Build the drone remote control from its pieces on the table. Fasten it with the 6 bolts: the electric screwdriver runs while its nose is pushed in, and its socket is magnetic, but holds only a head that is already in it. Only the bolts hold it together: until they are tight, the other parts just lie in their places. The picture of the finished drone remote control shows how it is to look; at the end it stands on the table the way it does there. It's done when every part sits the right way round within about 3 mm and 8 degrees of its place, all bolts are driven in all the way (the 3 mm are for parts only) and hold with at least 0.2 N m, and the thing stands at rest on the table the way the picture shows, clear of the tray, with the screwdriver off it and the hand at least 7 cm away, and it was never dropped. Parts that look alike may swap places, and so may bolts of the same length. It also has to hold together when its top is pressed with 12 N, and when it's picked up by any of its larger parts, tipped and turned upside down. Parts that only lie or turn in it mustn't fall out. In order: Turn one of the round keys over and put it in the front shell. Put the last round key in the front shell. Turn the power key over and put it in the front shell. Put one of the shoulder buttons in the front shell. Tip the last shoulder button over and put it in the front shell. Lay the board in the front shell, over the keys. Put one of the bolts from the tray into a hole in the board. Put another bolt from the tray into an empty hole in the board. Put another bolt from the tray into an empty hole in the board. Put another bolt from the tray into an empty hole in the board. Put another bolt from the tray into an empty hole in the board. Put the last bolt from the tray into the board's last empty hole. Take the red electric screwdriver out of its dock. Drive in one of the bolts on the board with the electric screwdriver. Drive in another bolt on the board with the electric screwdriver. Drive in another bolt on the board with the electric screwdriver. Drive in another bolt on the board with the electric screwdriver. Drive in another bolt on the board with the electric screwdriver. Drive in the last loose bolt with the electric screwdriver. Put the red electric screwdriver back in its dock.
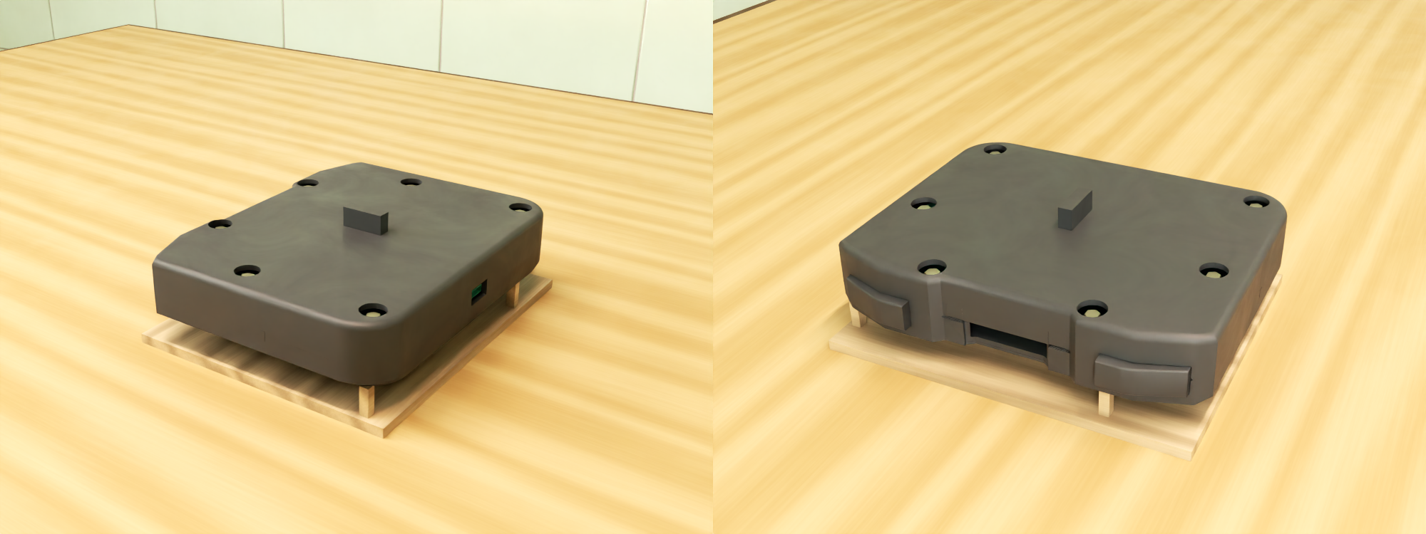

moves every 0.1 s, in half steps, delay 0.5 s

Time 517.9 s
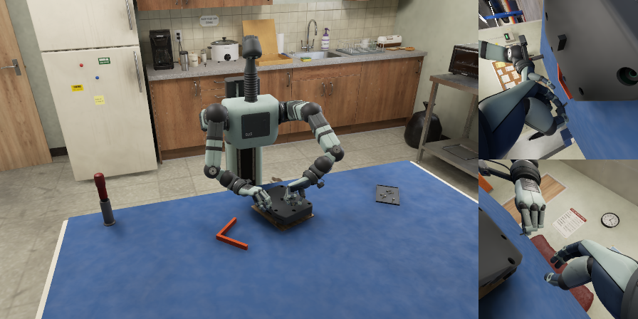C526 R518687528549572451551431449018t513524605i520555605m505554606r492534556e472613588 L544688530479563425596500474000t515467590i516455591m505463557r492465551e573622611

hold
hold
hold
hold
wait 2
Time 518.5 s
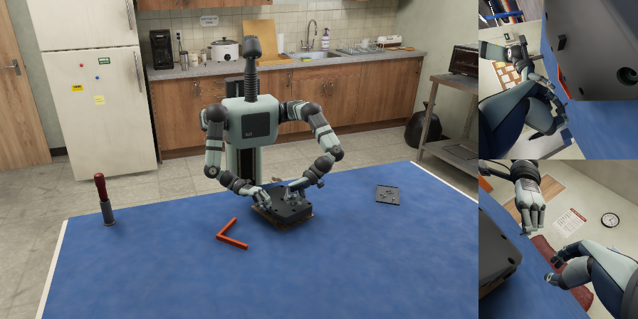C526 R518687528549572451551431449018t513524605i520555605m505554606r492534556e472613588 L544688530479563425596500474000t515467590i516455591m505463557r492465551e573622611

hold
hold
Lt499498499
hold
hold
Lt500499499i500502499
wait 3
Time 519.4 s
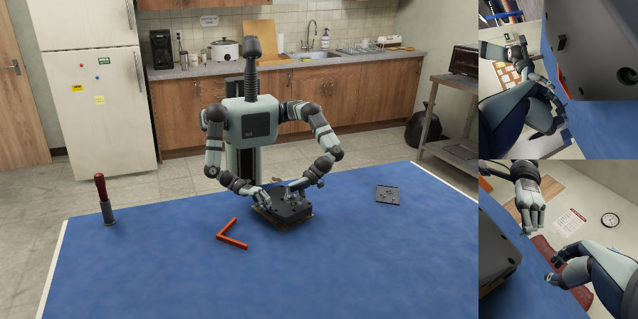C526 R518687528549572451551431449018t513524605i520555605m505554606r492534556e472613588 L544688530479563425596500474000t515466590i516455591m505463557r492465551e573622611

hold
hold
hold
hold
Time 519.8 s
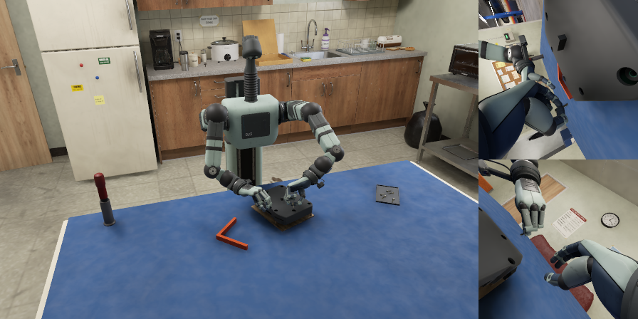C526 R518687528549572451551431449018t513524605i520555605m505554606r492534556e472613588 L544688530479563425596500474000t514467590i516455591m505463557r492465551e573622611

hold
hold
hold
hold
Lt501498500
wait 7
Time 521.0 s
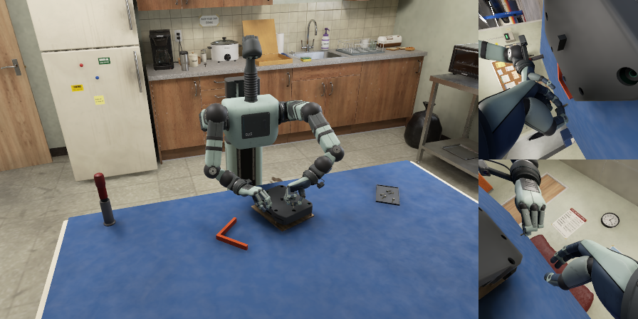C526 R518687528549572451551431449018t513524605i520555605m505554606r492534556e472613588 L544688530479563425596500474000t514466590i516455591m505463557r492465551e573622611

hold
L501504508
L505512515
L506518517
L508522519
L506520517
